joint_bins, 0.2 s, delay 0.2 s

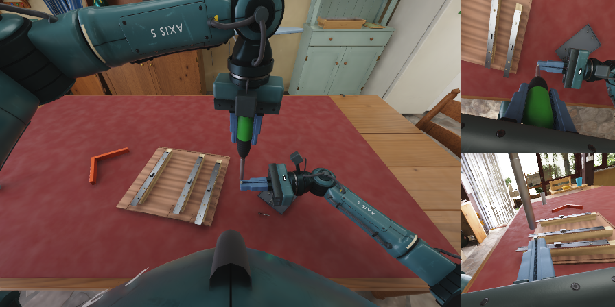R joints 20 38 -39 99 -53 54 -87, 401 -39 111, 0 100 -7, 100 0 1, 2. L joints 104 10 -84 92 -76 98 75, 401 -29 285, 1 0 -100, -15 -99 0, 31. Torso joints 353. Base. Head 0 45. Camera 111 0 524, 71 0 -71, 0 -100 0

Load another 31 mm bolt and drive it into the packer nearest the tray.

128 128 128 128 128 128 128 1 127 128 128 128 128 128 128 0 128 128 128 128 128 128
